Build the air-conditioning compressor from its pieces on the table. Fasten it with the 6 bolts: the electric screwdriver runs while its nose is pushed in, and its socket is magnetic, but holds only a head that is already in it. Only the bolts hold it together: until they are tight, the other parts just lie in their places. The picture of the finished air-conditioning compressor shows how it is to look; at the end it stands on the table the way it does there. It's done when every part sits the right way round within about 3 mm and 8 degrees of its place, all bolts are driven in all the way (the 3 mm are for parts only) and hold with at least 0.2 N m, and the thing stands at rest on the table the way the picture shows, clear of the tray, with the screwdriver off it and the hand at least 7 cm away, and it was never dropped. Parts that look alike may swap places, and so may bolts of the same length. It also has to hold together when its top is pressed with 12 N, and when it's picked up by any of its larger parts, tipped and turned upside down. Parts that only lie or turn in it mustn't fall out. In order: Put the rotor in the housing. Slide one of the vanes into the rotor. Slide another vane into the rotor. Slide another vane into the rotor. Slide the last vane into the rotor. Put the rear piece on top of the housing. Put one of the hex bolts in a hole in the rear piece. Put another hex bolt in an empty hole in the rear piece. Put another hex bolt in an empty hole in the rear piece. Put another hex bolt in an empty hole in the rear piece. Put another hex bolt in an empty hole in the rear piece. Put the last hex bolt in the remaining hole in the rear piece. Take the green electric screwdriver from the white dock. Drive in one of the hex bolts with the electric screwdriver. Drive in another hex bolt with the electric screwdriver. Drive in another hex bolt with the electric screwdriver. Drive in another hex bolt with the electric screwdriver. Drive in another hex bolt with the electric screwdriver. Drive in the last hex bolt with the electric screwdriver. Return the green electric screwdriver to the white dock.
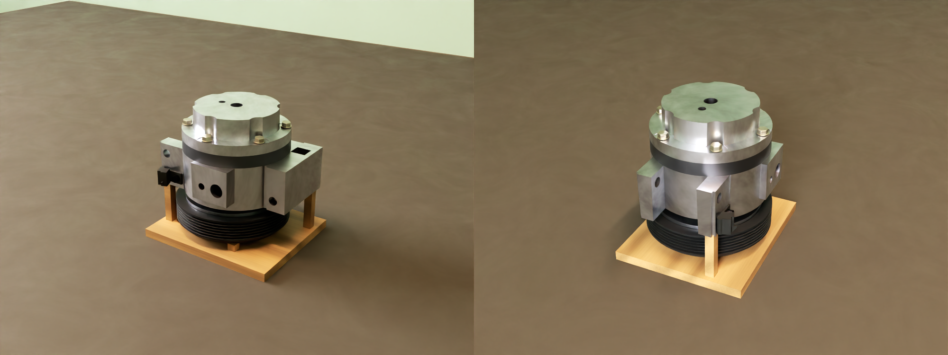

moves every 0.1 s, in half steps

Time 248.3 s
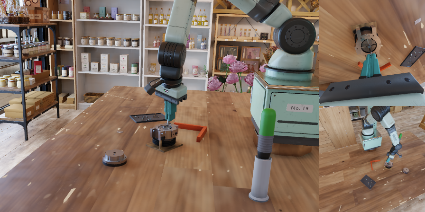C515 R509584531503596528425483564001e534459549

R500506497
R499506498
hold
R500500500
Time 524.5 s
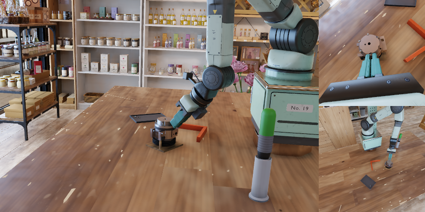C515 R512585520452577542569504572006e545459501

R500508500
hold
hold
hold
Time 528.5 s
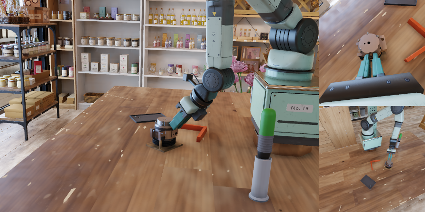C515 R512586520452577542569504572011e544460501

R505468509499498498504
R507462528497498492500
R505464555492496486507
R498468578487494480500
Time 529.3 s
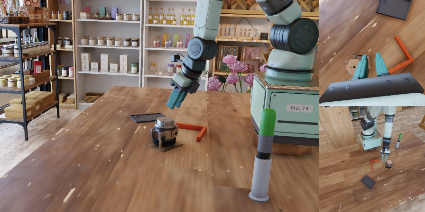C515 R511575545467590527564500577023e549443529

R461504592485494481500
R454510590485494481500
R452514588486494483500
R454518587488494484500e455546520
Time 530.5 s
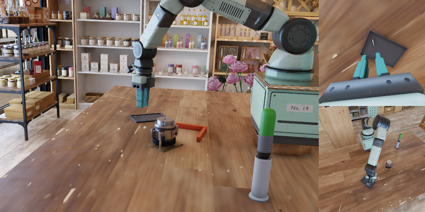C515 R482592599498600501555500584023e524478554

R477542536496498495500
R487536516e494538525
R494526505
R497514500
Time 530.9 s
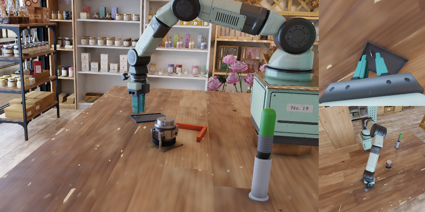C515 R479600603501600499554500584023e522488560

hold
hold
hold
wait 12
R500500500500500500497
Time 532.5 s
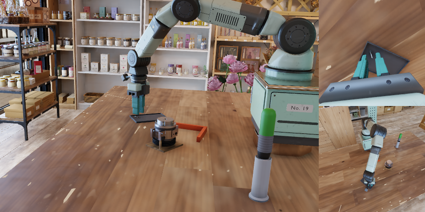C515 R479600603501600500554500584023e522488560

R498502501
R498506501500498500494
R498510501
R498512501500498500497
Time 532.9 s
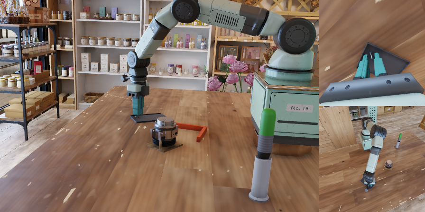C515 R478602603501600500553500585014e521489560

R499512498
R499510498501498502497
R497508500
R498508501500498500500
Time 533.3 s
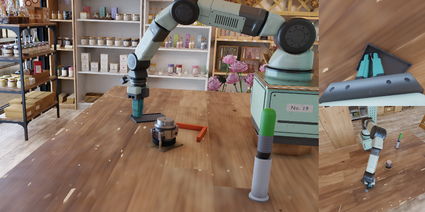C515 R478604603500600500552500585011e521491560

R500508500
R500508500500498500500
R500506500
R501504502
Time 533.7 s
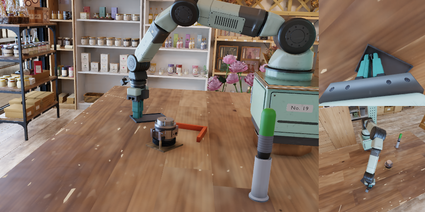C515 R478605603500600500551500586011e521492560

R503504500
R503506500
R500500500
R502500499
hold
R500500500
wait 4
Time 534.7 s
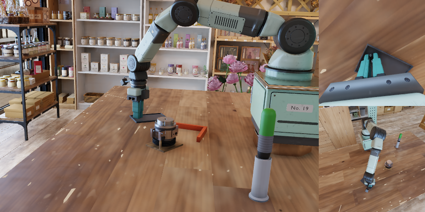C515 R478605604500600500551500586011e521492561

R500500500500500500497
R502500499500500500507
R502500499500500500497
R500500500
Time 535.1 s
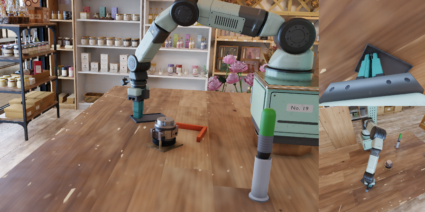C515 R478605603500600500551500586008e521492560

hold
hold
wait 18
R502486499
R503470500500498500500
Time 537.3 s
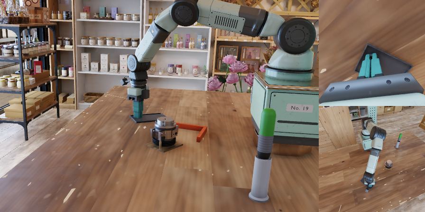C515 R479605603500600500551500586006e521491560

R514460504500486500500
R530460512500470500500
R549464517500454500500
R563468519500446500500e524444517
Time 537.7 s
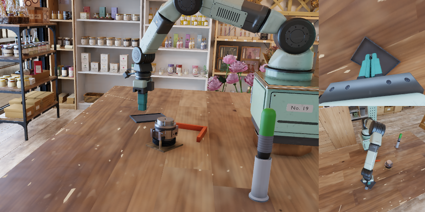C515 R484596606500600500533500594006e524481562

R583480508500446500500
R598498492499452498500
R604514480499460498500
R604520474500466500500
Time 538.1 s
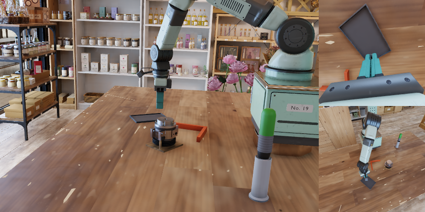C515 R504595605500600500498500600006e531469567

R602522471500470500500
R598522469499470498500
R589524468499472498500
R578524469500478500500
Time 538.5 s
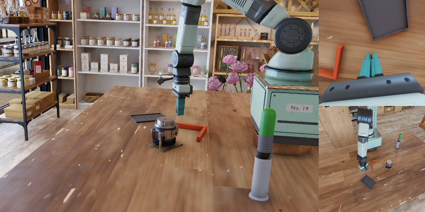C515 R524600598500600499476501597006e539464578

R550526479500488500500
R523528490
R505520496499498498500
hold
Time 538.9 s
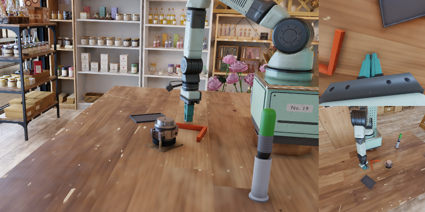C515 R531605595500600499471501596006e541466585

hold
hold
R500500500
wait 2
R498502501
hold
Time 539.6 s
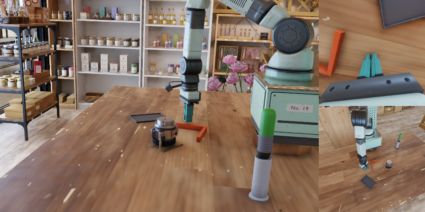C515 R531605595500600499470501595006e541466584

R498504501
R498506501
R500506503
hold
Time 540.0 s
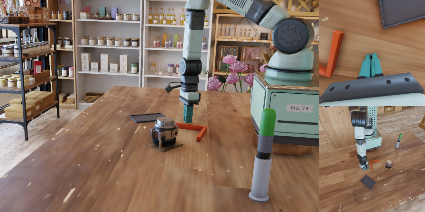C515 R531606596500600499470501595006e540467585

R500500500
hold
R500500500
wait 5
R500500500501500502508
hold
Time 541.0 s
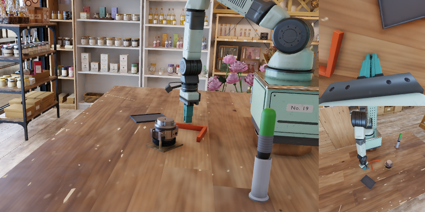C515 R531606596500600500470500595006e541467585

hold
hold
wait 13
R498492501500502500500
R495476504500506500500
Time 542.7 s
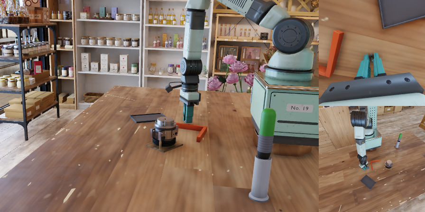C515 R531606596500600500470500596014e541467585

R491460507498516504503
R483450511497530510500
R473440514498542514506
R462430517499552518500
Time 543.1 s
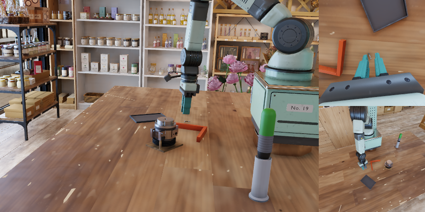C515 R528597597495600499486500599020e546458583

R459426519500556520503
R460424524502558519500
R463426524505558519500
R466436519506556518500
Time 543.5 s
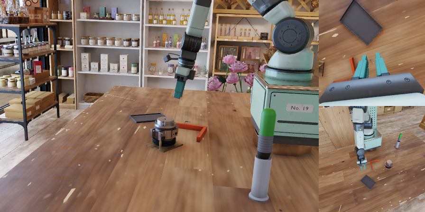C515 R519581602482598505528500596023e554447577

R471446515508556517504
R474454515511556517500
R480462516512558516500
R484470512514558514500
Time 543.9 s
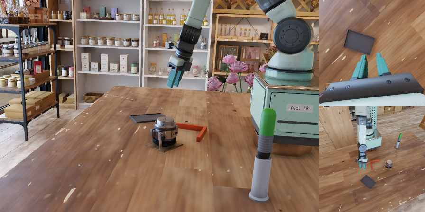C515 R513569606475594524569500572027e556441569

R489478509516556510500
R493486508517558509500
R497492505517556509500
R501494504519556508500
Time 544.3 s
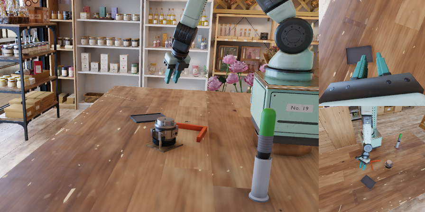C515 R512566608482588544593500537027e553441563

R502496503519558505500
R504500502520558502500
R507506499520558500500
R512512496520556497500
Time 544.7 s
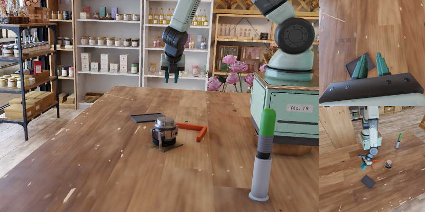C515 R512565608500581559600500501027e546446558

R517518492519556495500
R519528488519558495500
R522536485519558492500
R526542482517558489500
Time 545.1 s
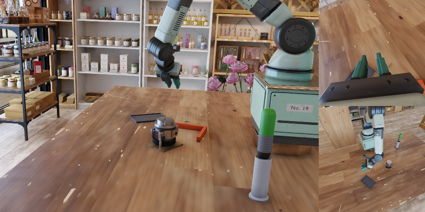C515 R516570606529572564591500459027e535458556

R530546479516556488500e453580514
R534552476516556488500
R536560472514558486500
R535564470510558484500
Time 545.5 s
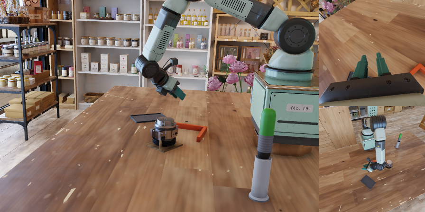C515 R524582600563559550562500422027e525477559

R535562473509554485500
R531558475507546487500
R524552479504536489500
R511542489502520493500
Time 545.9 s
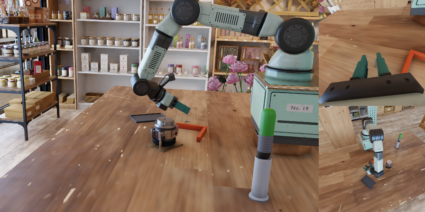C515 R530594595582549528532500405027e521495564

R505528496
R502514499
hold
R498500501
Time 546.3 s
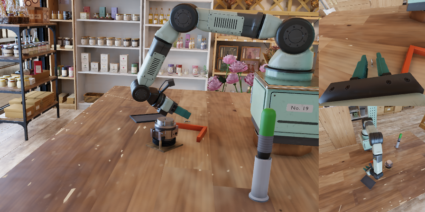C515 R530598594584548526529500404027e521500565

hold
hold
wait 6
R500504500500502500494
R500514503500504500500
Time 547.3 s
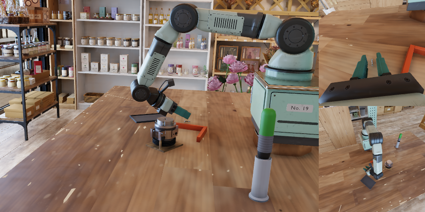C515 R530598594584548525528500404026e521500565

R501524504500504500500
R501522504500502500494
R500516503
R498510501498500501497
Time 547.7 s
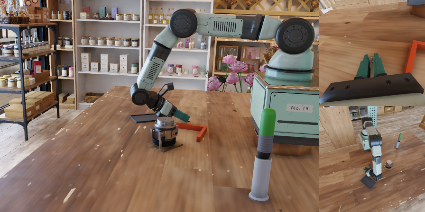C515 R530602595584548524527500404015e521504566

R498508501
R498504501500500500500
hold
hold
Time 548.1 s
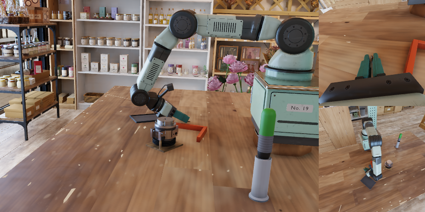C515 R530603595585548523527500404012e521505567

R500502500500500500496
hold
R502502499500500500497
hold
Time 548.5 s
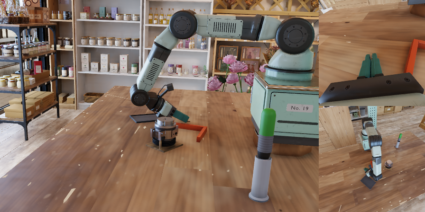C515 R530603595585548524527500404006e521506567

hold
R502502499498500501504
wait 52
R502500499
R500486500
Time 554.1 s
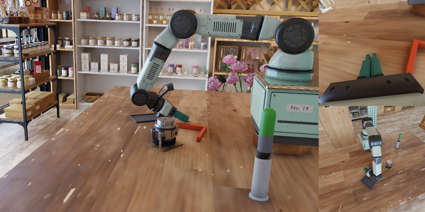C515 R530603595584548523527499404006e521505567

R500466500
R499450488497500512500
R499444470494500528500
R500444454488500543500
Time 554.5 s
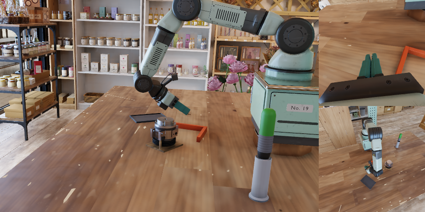C515 R530593591577560522527500404006e523490566

R500448444484500554500
R500450439483502559500
R502448435483502559500
R501450436483500559500
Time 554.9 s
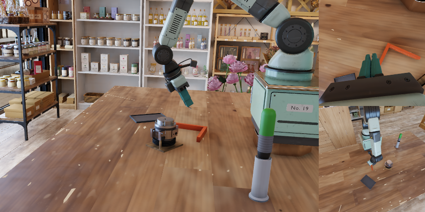C515 R530583580549586514527500404006e536459565

R495452432483500559500
R485456420483500559500
R475462407482500558500
R466474399484500554500
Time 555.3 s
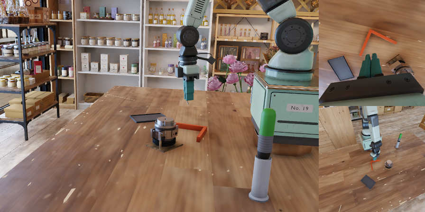C515 R527573561503600501527500404006e554440561

R461484396485500552500
R459496390487498548500
R460508391488498543500
R464520406492498535500
